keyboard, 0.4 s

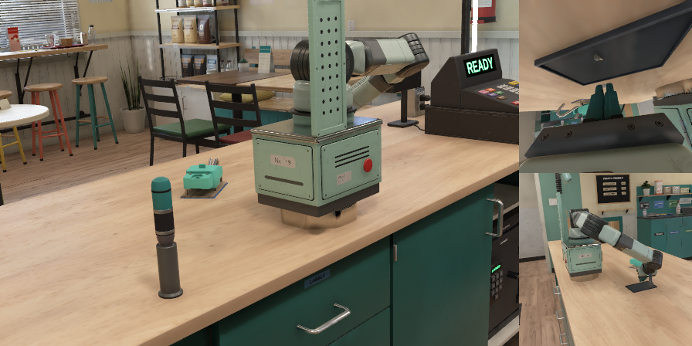R 119 515 2020, -55 67 -49, 65 -1 -76, 6. Camera 552, -1 26 97, 100 5 0

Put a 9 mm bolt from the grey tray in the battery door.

> a50 r40 s10 k1 e5 l12 x6
